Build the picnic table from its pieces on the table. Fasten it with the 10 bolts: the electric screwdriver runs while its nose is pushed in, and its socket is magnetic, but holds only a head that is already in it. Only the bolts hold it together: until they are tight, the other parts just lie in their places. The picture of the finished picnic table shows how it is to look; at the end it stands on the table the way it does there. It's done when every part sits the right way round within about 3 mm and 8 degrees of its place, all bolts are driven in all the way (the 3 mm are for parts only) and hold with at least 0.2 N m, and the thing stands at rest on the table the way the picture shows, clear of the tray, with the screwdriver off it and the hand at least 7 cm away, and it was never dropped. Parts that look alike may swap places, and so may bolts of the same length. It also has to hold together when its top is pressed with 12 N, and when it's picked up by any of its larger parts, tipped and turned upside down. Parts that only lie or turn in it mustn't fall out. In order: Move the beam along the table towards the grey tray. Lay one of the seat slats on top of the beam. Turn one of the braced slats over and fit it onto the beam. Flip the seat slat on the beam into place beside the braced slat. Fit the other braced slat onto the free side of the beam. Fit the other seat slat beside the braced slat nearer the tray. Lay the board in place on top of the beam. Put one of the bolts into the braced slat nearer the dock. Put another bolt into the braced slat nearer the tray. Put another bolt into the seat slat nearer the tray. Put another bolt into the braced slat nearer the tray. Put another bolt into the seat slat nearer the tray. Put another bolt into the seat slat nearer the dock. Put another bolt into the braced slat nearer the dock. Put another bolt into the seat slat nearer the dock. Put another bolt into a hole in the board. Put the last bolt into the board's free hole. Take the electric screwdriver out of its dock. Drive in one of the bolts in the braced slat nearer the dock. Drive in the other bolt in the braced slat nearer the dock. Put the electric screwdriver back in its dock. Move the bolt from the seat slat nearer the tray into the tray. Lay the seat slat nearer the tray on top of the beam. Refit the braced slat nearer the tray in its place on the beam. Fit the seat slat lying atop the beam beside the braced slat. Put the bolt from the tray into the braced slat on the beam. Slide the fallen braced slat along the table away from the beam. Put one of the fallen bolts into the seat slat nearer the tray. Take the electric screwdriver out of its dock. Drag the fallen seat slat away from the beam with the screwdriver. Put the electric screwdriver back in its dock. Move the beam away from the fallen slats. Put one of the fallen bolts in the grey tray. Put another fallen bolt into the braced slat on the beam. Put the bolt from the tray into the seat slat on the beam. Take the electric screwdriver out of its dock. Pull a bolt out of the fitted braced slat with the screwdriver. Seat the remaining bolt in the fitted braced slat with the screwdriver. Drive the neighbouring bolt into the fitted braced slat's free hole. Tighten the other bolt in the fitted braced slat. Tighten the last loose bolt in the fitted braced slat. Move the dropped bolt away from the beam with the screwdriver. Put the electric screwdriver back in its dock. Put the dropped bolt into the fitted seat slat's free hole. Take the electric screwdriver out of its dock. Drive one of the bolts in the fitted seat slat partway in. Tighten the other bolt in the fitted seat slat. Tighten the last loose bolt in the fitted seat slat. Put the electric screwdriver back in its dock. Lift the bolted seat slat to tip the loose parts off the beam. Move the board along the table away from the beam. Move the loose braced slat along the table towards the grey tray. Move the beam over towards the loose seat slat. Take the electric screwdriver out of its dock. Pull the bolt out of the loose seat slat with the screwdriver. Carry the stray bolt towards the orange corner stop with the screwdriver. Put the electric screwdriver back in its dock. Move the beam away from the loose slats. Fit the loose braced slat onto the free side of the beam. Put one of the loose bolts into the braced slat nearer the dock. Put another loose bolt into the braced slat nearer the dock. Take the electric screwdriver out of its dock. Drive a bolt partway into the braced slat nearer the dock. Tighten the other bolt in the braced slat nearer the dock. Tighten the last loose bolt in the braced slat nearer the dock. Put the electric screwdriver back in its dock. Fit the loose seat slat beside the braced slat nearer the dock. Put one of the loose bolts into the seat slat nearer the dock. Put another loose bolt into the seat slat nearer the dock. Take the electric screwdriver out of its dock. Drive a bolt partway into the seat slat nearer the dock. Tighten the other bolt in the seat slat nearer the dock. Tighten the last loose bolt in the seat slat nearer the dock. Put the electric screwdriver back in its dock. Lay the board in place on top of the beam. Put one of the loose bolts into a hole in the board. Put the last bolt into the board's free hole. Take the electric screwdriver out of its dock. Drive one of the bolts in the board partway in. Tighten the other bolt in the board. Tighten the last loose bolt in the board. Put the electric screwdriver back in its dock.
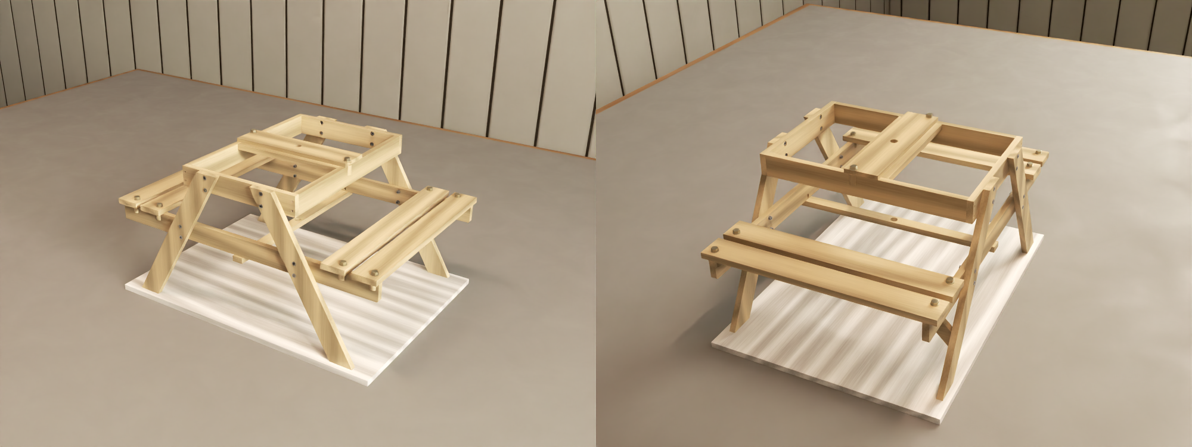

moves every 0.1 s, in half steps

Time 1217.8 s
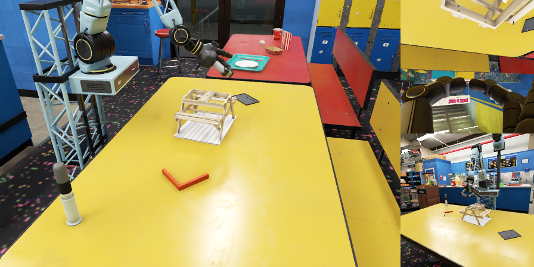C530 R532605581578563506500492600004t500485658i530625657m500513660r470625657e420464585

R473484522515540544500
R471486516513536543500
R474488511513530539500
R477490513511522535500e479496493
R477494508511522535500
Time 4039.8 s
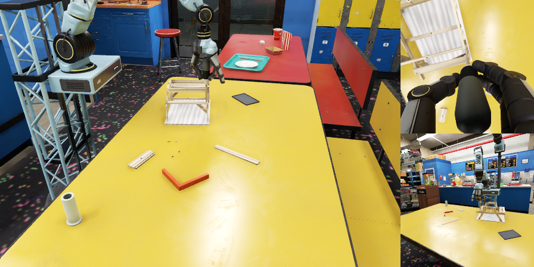C530 R504617605503600500595497469025t500478675i530517678m500526678r470595677e415473591

R503496499500464500500
R503498499500464500500
R503498499500464500500
R503498499500464500500
R503498499500464500500
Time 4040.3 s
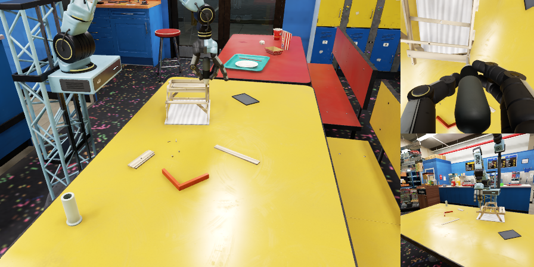C530 R504618605503600501600497503025t500478675i530517678m500526678r470595677e416474587

R503498499500464500500
R503498499502464501500e503508474
R503498499502464501500
R501498498500484500500
R497498501500514500500
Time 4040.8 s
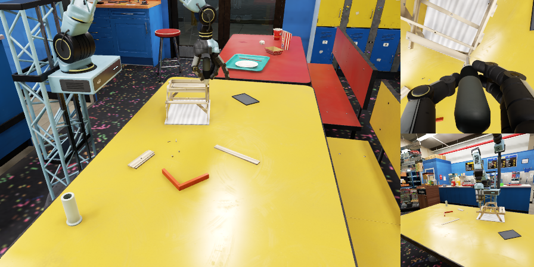C530 R505618605502600502596498527025t500478675i530517678m500526678r470595677e417475582

R497498501500532500500
R498498499500536500500
R497498501500536500500
R495498502500536500500
R495498502500538500500
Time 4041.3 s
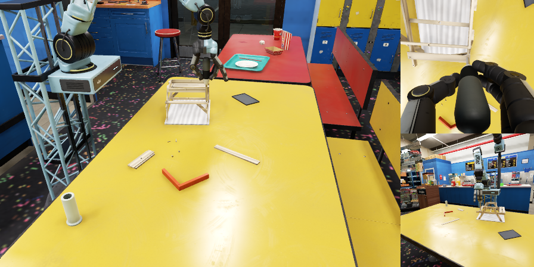C530 R504618605502600501600498497025t500478675i530517678m500526678r470595677e416474587

R497498501500538500500
R497498501500526500500
hold
hold
R500498500500500500500
hold
